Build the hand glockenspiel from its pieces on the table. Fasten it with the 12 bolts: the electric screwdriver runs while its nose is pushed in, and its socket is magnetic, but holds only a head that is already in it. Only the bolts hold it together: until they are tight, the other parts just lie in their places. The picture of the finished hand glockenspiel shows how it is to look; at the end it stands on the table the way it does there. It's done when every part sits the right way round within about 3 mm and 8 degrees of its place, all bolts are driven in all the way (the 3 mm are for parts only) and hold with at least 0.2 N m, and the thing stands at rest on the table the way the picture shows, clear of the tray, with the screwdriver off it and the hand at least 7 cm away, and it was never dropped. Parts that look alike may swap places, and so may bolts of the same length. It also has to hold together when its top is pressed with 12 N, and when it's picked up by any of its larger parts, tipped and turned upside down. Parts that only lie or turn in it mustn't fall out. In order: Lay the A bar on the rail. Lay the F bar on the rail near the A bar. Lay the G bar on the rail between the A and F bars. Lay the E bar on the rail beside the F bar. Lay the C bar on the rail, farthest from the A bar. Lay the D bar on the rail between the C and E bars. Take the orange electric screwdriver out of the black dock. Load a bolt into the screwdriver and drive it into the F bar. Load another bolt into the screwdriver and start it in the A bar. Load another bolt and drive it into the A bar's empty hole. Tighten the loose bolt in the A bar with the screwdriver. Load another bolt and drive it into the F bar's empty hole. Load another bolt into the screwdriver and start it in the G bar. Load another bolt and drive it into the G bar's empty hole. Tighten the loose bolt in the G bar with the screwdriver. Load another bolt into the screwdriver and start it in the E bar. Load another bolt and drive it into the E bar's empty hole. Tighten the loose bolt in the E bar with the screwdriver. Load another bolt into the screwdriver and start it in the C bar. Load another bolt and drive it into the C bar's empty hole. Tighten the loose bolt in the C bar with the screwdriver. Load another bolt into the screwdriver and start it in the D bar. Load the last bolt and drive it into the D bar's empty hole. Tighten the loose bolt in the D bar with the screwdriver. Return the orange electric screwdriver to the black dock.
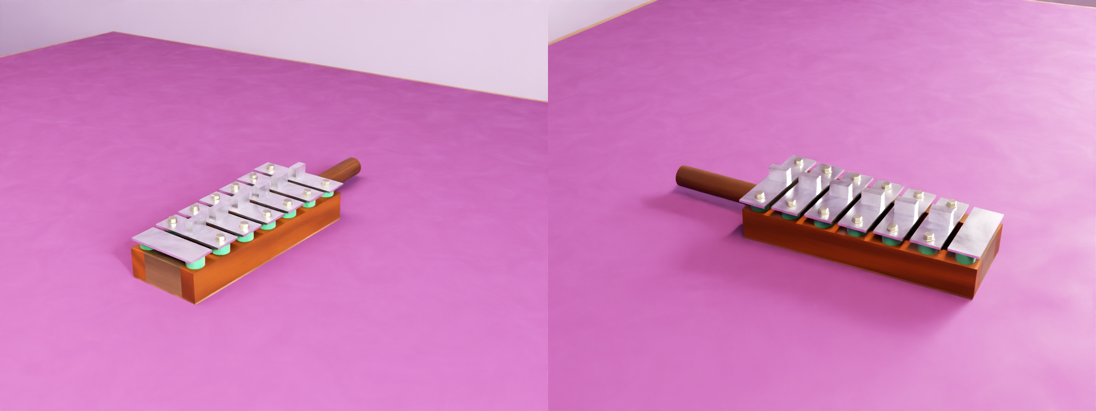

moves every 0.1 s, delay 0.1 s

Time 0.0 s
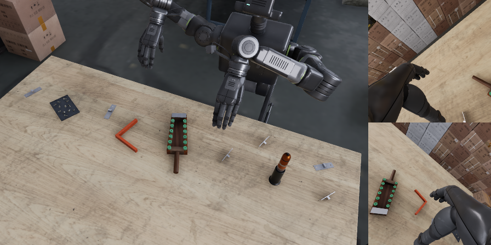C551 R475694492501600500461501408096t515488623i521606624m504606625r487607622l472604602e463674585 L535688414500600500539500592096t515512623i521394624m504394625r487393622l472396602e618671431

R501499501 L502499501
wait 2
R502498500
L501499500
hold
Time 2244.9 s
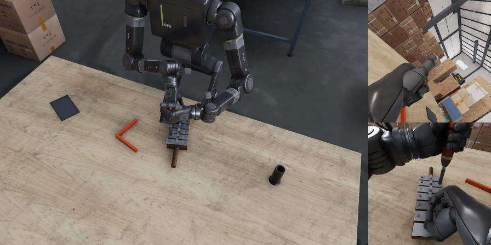C551 R502762476547586481463500407000t518540606i520550607m507544564r490542557l478541552e437752560 L476721455413485547545511588000t568406579i522467569m505471560r488472558l471450572e574749515

hold
hold
hold
hold
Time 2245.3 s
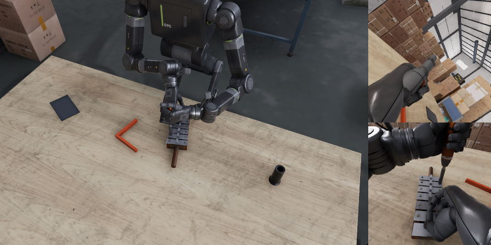C551 R502762476547586481463500407000t518540606i520550607m507544564r490542557l478541552e437752560 L476721455413485547545511588000t568406579i522467569m505471560r488472558l471450572e574749515

hold
hold
hold
hold
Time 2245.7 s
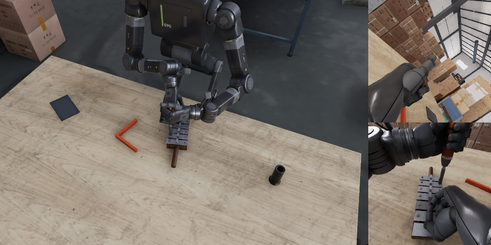C551 R502762476547586481463500407000t518540606i520550607m507544564r490542557l478541552e437752560 L476721455413485547545511588000t568406579i522467569m505471560r488472558l471450572e574749515

hold
hold
hold
hold
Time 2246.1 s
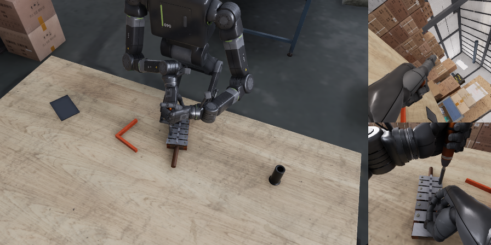C551 R502762476547586481463500407000t518540606i520550607m507544564r490542557l478541552e437752560 L476721455413485547545511588000t568406579i522467569m505471560r488472558l471450572e574749515

hold
hold
hold
hold
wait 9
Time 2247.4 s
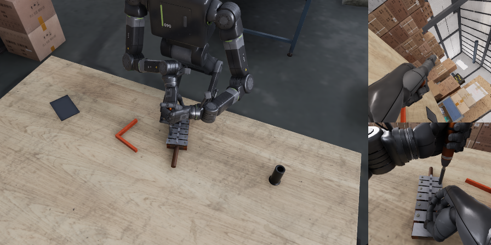C551 R502762476547586481463500407000t518540606i520550607m507544564r490542557l478541552e437752560 L476721455413485547545511588000t568406579i522467569m505471560r488472558l471450572e574749515

hold
hold
hold
hold
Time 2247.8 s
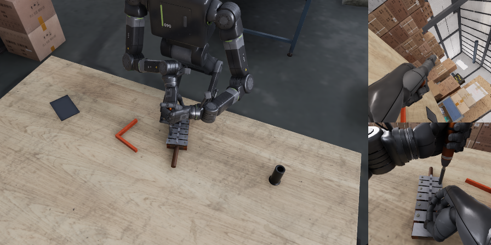C551 R502762476547586481463500407000t518540606i520550607m507544564r490542557l478541552e437752560 L476721455413485547545511588000t568406579i522467569m505471560r488472558l471450572e574749515

hold
hold
hold
hold
hold
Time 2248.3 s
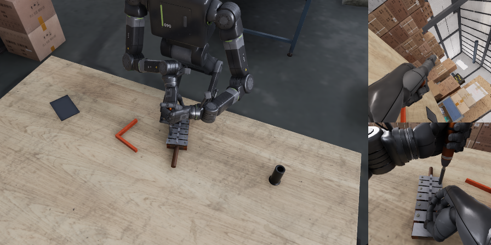C551 R502762476547586481463500407000t518540606i520550607m507544564r490542557l478541552e437752560 L476721455413485547545511588000t568406579i522467569m505471560r488472558l471450572e574749515

hold
hold
hold
hold
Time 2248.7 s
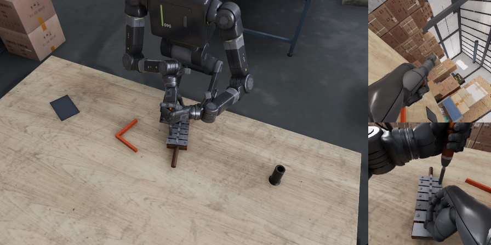C551 R502762476547586481463500407000t518540606i520550607m507544564r490542557l478541552e437752560 L476721455413485547545511588000t568406579i522467569m505471560r488472558l471450572e574749515

hold
hold
hold
hold
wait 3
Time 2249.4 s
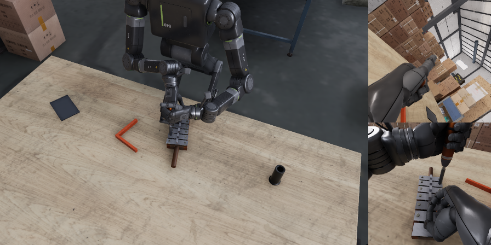C551 R502762476547586481463500407000t518540606i520550607m507544564r490542557l478541552e437752560 L476721455413485547545511588000t568406579i522467569m505471560r488472558l471450572e574749515

hold
hold
hold
hold
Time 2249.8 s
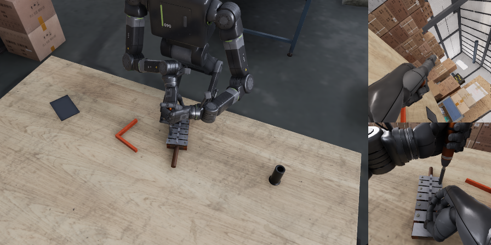C551 R502762476547586481463500407000t518540606i520550607m507544564r490542557l478541552e437752560 L476721455413485547545511588000t568406579i522467569m505471560r488472558l471450572e574749515

hold
hold
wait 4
L500498499
L500497499
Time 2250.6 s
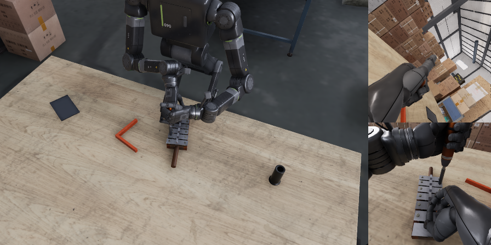C551 R502762476547586481463500407000t518540606i520550607m507544564r490542557l478541552e437752560 L477721455413485547545511588000t568406579i522467569m505471560r488472558l471450572e575749515

hold
hold
L498499501
L498500502
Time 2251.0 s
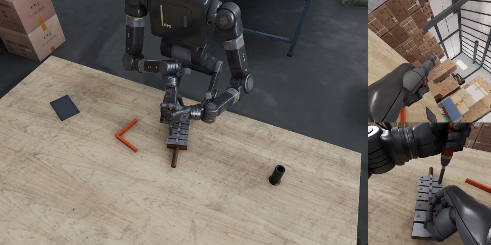C551 R502762476547586481463500407000t518540606i520550607m507544564r490542557l478541552e437752560 L477721454413485546545511589000t568406579i522467569m505471560r488472558l471450572e574749515

hold
hold
L498499500
L497499499
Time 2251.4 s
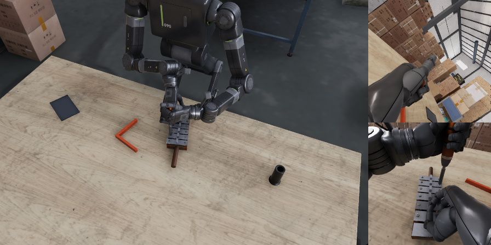C551 R502762476547586481463500407000t518540606i520550607m507544564r490542557l478541552e437752560 L476721455413485547545511588000t568406579i522467569m505471560r488472558l471450572e574749515

L498499499
L500499499r500497496
L502499500
hold
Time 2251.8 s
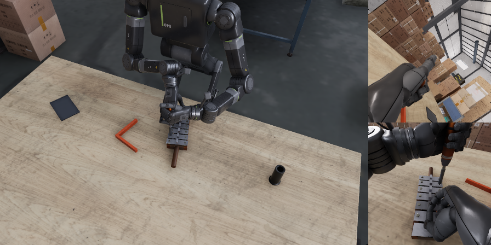C551 R502762476547586481463500407000t518540606i520550607m507544564r490542557l478541552e437752560 L477721454413485546545511589000t568406579i522467569m505471560r488472558l471450572e574749515

L500499502
hold
hold
L498499501
hold
